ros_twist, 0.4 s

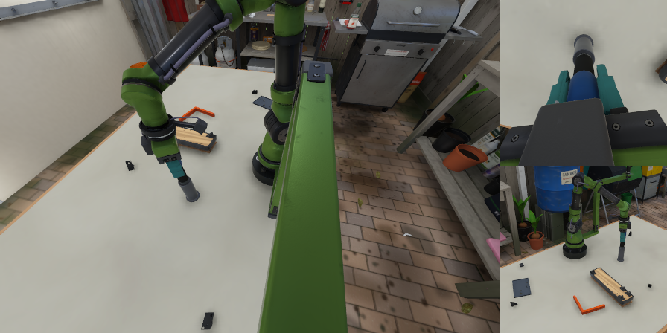R 263 191 171, 5 3 -100, 59 -81 0, 36. Camera -3 427 540, 14 -60 -78, -97 -23 0

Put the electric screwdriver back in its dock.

twist: {linear: {x: -0.001, y: 0.000, z: -0.001}, angular: {x: 0.01, y: 0.00, z: 0.00}}
gripper: {position: 0.061}
